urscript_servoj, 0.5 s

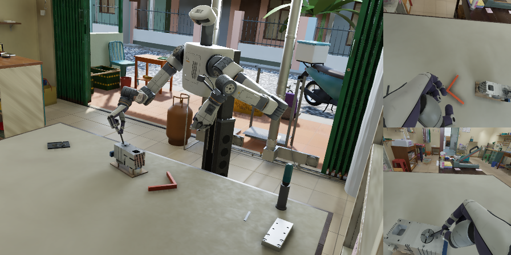R joints 38 9 -49 90 26 -60 56, 582 104 172, -4 53 -85, 99 13 3, 0, tips 15 39 124, 17 52 125, 7 45 62, -10 43 56, -22 42 51. L joints -37 62 56 117 86 -85 67, 380 453 311, 7 -70 -71, -64 -58 51, 11, tips 18 -29 106, 17 -66 108, 6 -43 74, -10 -40 66, -21 -39 60. Torso joints 760. Base. Camera 1108 1595 778, -50 -80 -34, -86 51 9
servoj([0.6656, 0.1547, -0.8611, 1.5705, 0.4549, -1.0453, 0.9760]) # right
rq_move(255) # right
set_thumb([0.015, 0.039, 0.124]) # right
set_index([0.017, 0.052, 0.125]) # right
set_middle([0.007, 0.045, 0.062]) # right
set_ring([-0.010, 0.043, 0.056]) # right
set_little([-0.022, 0.042, 0.051]) # right
servoj([-0.6518, 1.0821, 0.9731, 2.0439, 1.5062, -1.4896, 1.1660]) # left
rq_move(227) # left
set_thumb([0.018, -0.029, 0.106]) # left
set_index([0.017, -0.066, 0.108]) # left
set_middle([0.006, -0.043, 0.074]) # left
set_ring([-0.010, -0.040, 0.066]) # left
set_little([-0.021, -0.039, 0.060]) # left
set_torso([0.760])
set_base([0.000, 0.000, 0.0000])

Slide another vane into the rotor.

servoj([0.6618, 0.1619, -0.8757, 1.5605, 0.4535, -1.0224, 0.9826]) # right
set_thumb([0.017, 0.050, 0.120]) # right
set_index([0.018, 0.040, 0.121]) # right
set_middle([0.007, 0.044, 0.063]) # right
set_ring([-0.010, 0.042, 0.056]) # right
set_little([-0.021, 0.042, 0.051]) # right
servoj([-0.6524, 1.0812, 0.9699, 2.0426, 1.5046, -1.4863, 1.1641]) # left
rq_move(225) # left
set_ring([-0.010, -0.040, 0.065]) # left
set_torso([0.761])
set_base([0.000, 0.000, 0.0002])
